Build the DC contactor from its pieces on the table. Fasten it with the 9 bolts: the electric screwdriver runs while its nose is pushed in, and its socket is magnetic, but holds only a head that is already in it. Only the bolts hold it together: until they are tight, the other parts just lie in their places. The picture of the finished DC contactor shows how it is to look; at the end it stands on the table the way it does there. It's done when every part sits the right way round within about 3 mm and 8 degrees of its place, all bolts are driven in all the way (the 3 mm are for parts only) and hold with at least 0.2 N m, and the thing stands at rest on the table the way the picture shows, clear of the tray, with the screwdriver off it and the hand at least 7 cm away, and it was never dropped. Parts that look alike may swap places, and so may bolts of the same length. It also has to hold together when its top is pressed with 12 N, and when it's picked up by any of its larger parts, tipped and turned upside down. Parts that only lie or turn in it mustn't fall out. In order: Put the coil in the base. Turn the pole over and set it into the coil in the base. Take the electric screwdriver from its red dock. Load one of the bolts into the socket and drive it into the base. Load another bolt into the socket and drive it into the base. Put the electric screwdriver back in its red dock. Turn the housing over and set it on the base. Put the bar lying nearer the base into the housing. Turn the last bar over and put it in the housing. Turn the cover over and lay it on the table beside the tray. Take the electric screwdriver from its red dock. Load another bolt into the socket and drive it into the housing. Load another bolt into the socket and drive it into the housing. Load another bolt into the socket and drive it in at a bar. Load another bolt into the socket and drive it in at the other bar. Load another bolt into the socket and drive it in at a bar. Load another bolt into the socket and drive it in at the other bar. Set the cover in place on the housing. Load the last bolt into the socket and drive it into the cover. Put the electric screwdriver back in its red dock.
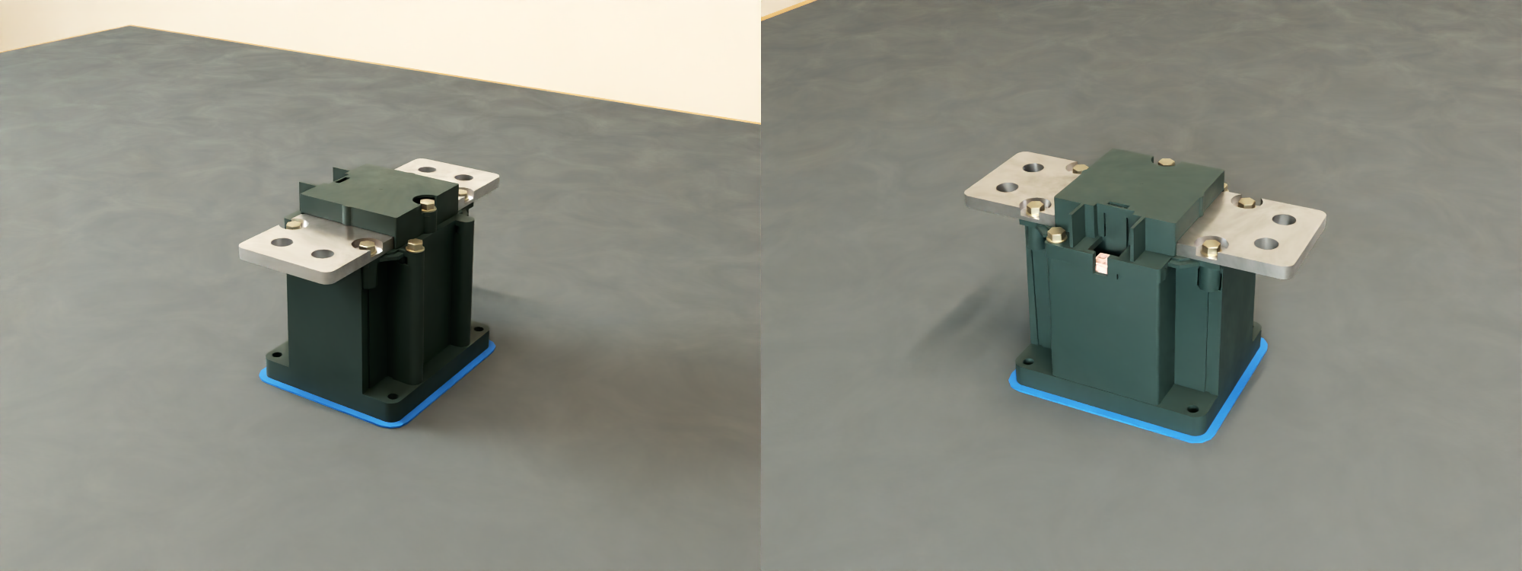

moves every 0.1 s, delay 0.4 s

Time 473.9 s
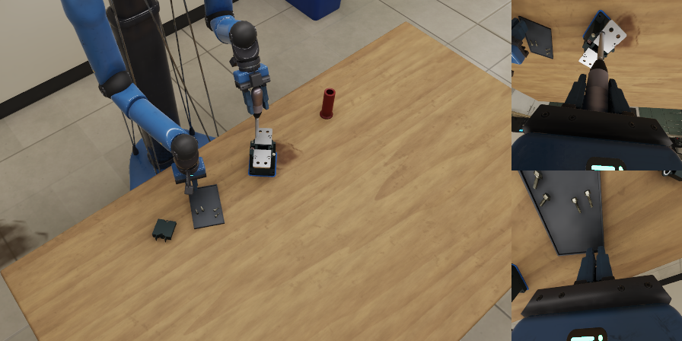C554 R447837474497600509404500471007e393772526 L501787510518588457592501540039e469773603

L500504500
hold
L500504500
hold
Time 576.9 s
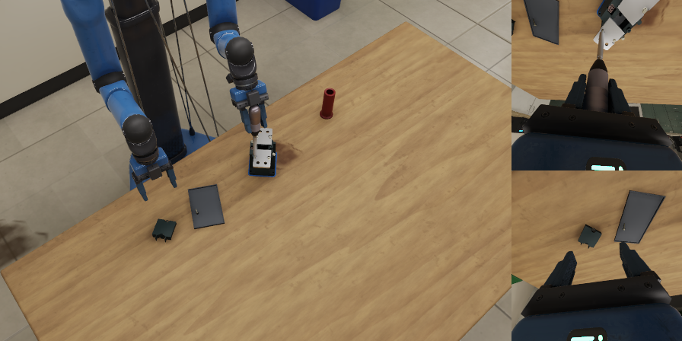C554 R429806450511598482587499550080e388773529 L499783489519589457592500540039e473771581

L500501501
L499501501
hold
L499500500
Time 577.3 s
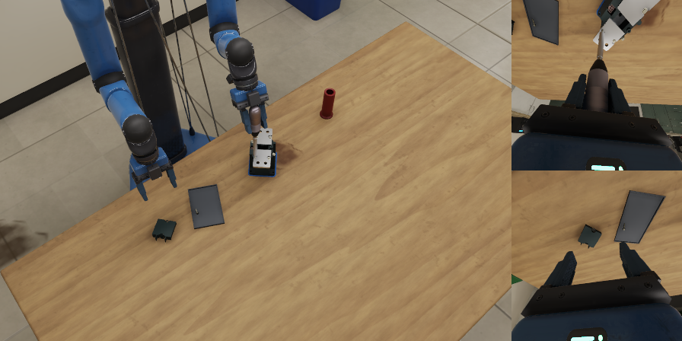C554 R429806450511598482587499550080e388773529 L499784488519588457592500540039e473771582

L500500500
hold
hold
hold
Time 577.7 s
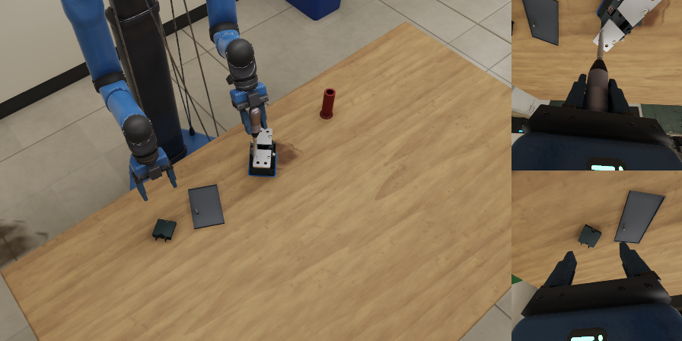C554 R429806450511598482587499550080e388773529 L499785489519588457592500540039e473771582

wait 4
L499500501
L499501501
L500502501
L500503501
L500503501
L500502500
